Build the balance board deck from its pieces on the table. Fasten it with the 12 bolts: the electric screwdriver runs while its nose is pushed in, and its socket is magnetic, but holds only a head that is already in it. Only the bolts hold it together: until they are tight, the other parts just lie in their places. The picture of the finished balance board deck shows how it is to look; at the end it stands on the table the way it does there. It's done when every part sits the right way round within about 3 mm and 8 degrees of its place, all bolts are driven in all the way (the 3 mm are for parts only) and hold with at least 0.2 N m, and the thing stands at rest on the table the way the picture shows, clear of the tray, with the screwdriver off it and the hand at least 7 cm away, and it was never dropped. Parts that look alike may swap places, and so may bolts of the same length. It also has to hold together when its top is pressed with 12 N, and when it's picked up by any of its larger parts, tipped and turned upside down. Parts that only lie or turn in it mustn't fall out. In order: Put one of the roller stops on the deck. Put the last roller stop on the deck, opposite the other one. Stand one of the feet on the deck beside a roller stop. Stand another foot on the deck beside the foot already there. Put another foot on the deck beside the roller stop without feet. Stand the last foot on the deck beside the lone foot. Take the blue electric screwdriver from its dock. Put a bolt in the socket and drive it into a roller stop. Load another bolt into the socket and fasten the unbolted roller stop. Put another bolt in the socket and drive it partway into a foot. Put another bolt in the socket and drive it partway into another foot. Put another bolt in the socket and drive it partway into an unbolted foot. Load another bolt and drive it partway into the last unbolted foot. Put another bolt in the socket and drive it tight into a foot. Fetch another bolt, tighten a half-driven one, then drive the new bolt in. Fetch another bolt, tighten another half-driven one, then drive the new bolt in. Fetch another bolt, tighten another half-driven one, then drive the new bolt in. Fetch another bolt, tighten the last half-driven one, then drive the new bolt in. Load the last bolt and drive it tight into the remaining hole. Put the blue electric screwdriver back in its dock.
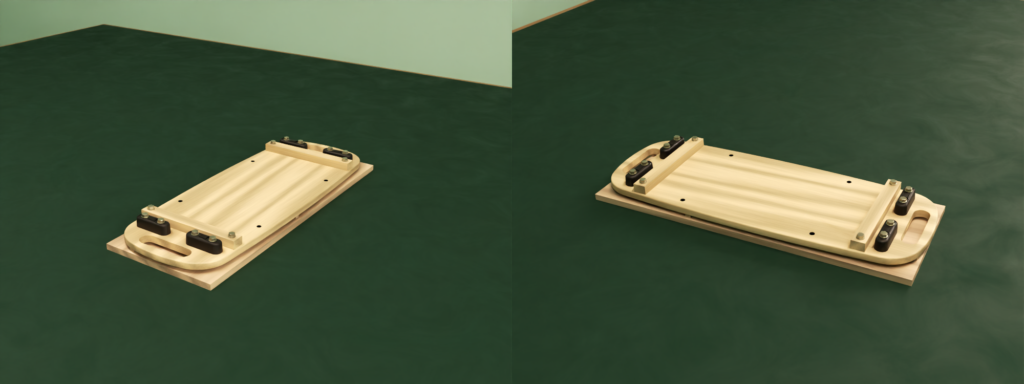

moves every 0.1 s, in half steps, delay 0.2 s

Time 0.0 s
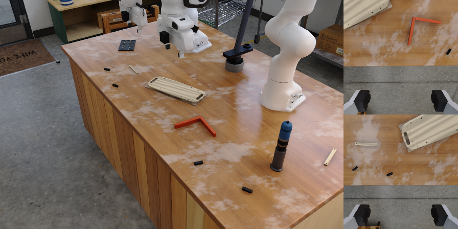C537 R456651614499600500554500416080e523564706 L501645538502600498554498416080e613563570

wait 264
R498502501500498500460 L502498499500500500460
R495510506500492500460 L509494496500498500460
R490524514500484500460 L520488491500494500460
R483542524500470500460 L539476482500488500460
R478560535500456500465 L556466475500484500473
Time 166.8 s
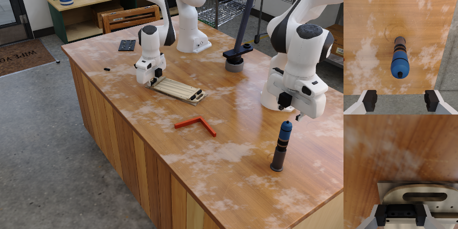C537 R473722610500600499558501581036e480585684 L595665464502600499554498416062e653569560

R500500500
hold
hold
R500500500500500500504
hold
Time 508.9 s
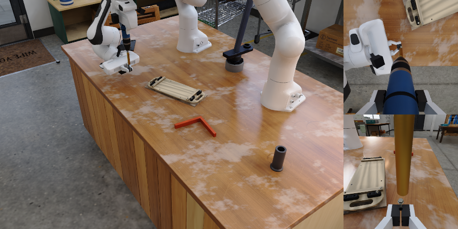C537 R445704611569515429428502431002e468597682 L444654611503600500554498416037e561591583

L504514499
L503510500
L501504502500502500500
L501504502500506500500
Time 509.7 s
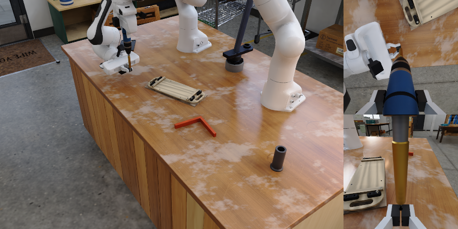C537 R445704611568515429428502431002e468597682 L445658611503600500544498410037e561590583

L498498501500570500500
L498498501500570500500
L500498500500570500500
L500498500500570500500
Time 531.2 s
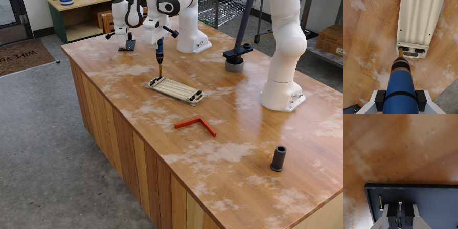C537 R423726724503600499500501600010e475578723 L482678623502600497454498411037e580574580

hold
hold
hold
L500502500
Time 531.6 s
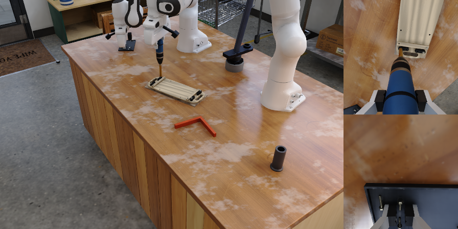C537 R423726724503600499500501600010e475578723 L482678623502600497454498411037e580574580

L500500500
L500496500
hold
L500496500
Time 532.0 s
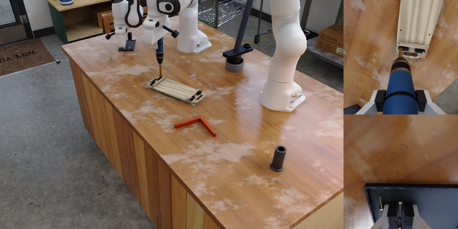C537 R423726724503600499500501600010e475578723 L482678623502600496454498411037e580574580

hold
hold
hold
hold
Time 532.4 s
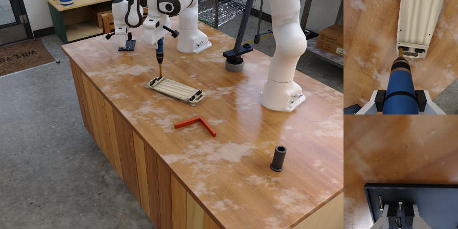C537 R423726724503600499500501600010e475578723 L482678623502600497454498411037e580574580

hold
hold
hold
hold
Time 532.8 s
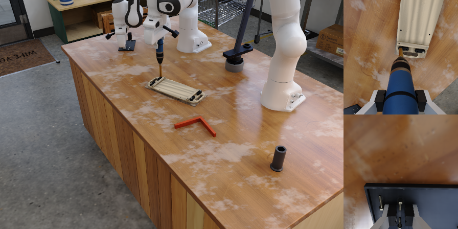C537 R423726724503600499500501600010e475578723 L482678623502600497454498411037e580574580

hold
hold
hold
hold
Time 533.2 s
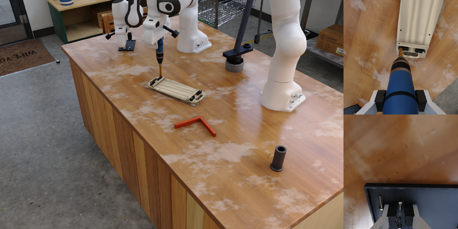C537 R423726724503600499500501600010e475578723 L482678623502600497454498411037e580574580

hold
hold
hold
hold
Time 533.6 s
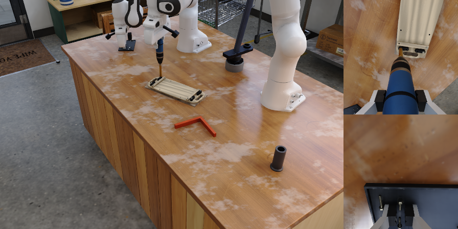C537 R423726724503600499500501600010e475578723 L482678623502600497454498411037e580574580

hold
hold
hold
hold
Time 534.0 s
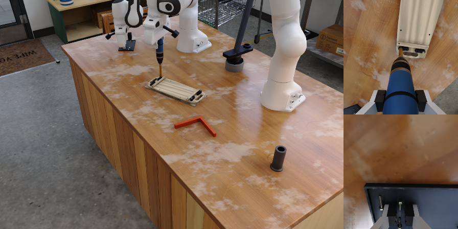C537 R423726724503600499500501600010e475578723 L482678623502600497454498411037e580574580

hold
hold
R500502500
hold
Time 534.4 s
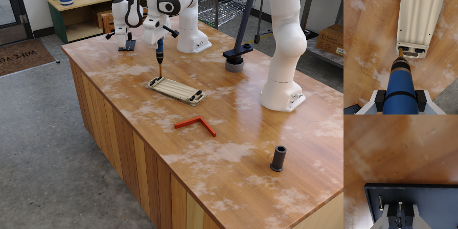C537 R423726724503600499500501600010e475578723 L482678623502600497454498411037e580574580

hold
hold
hold
hold
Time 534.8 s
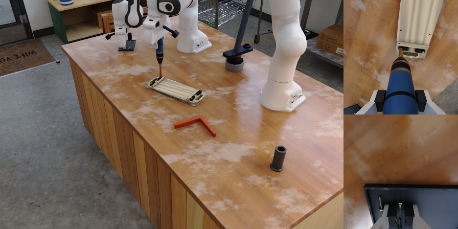C537 R423726724503600499500501600010e474578723 L482678623502600497454498411037e580574580

hold
hold
hold
hold
hold
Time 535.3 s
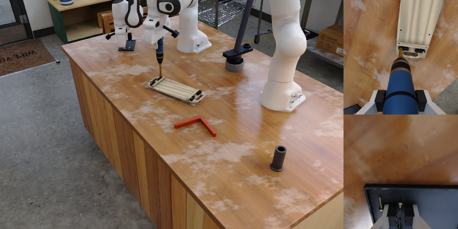C537 R423726724503600499500501600010e474578723 L482678623502600497454498411037e580574580

hold
R500500500500498500496
hold
hold
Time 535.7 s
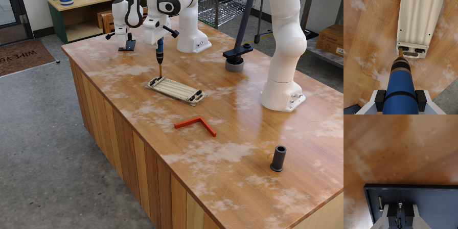C537 R423726724503600499500501600010e474578723 L482678623502600497454498411037e580574580

R500500500500502500504
R500500500500502500495
hold
hold
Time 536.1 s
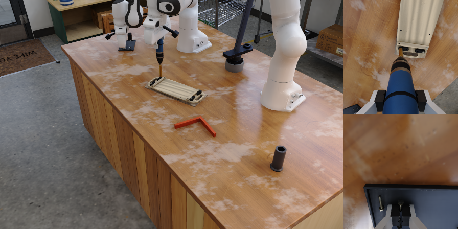C537 R423726724503600499500501600003e474578723 L482678623502600497454498411037e580574580

hold
hold
hold
hold
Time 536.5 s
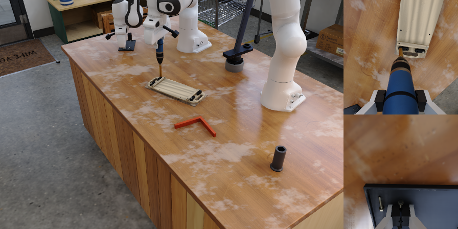C537 R423726724503600499500500600002e474578723 L482678623502600497454498411037e580574580

hold
hold
hold
hold
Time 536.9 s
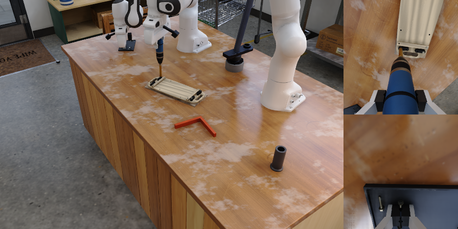C537 R423726724503600499500501600002e474578723 L482678623502600497454498411037e580574580

hold
hold
hold
hold
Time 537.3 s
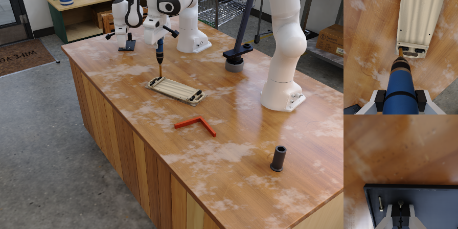C537 R423726724503600499500501600002e474578723 L482678623502600497454498411037e580574580

hold
hold
hold
hold
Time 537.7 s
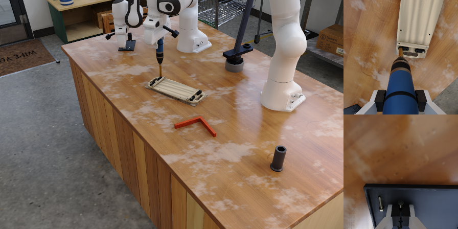C537 R423726724503600499500500600002e474578723 L482678623502600497454498411037e580574580

hold
hold
hold
hold
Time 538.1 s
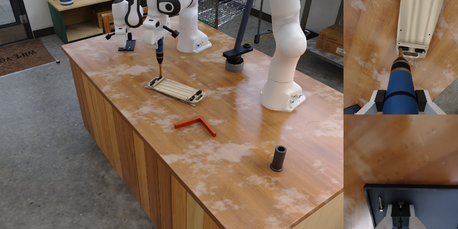C537 R423726724503600499500500600002e474578723 L482678623502600497454498411037e580574580

hold
hold
hold
hold
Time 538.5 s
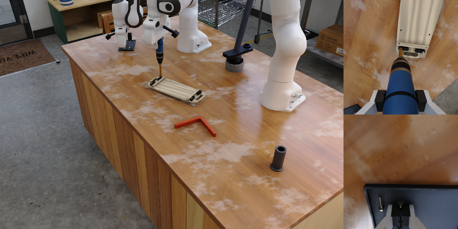C537 R423726724503600499500500600002e474578723 L482678623502600497454498411037e580574580

R500498500 L502498499
R502492499 L502500496504500502500
R500484497 L505500489508500504500
R498474497500502500500 L511502480515500507500
